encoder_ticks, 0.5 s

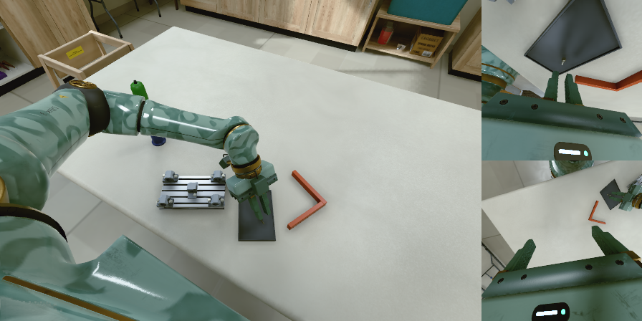R joints 133 45 -91 113 -101 127 -153, 369 -183 467, 1 0 -100, 0 100 0, 110. L joints 67 44 -92 99 -103 67 91, 388 123 52, -22 -47 -85, 90 -44 1, 14. Torso joints 337. Base. Camera 132 38 605, 53 31 -79, 50 -87 0
3566,2557,1015,3335,895,3498,302,110,2809,2553,1003,3174,873,2810,3085,14,337,0,0,2048

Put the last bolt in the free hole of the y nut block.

3567,2557,1015,3335,895,3498,302,110,2778,2534,998,3129,872,2787,3067,14,337,0,0,2048
